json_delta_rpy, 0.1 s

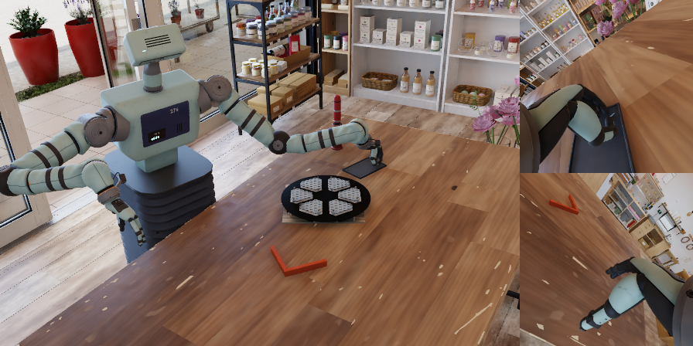R 454 -319 149, 1 0 -100, 98 17 1, 81, tips 13 -11 103, 18 87 105, 3 89 105. L 495 686 10, 25 5 -97, 32 -95 3, 1, tips 15 -29 90, 15 -48 92, 5 -36 62. Base. Camera 1701 -746 1007, -71 51 -48, 61 79 -7

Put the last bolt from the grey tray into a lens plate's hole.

{"left": {"position": {"x": 0.0, "y": 0.2, "z": -2.5}, "grip": 0.00, "index": {"index_x": -0.4, "index_y": -1.7, "index_z": 0.5}}}
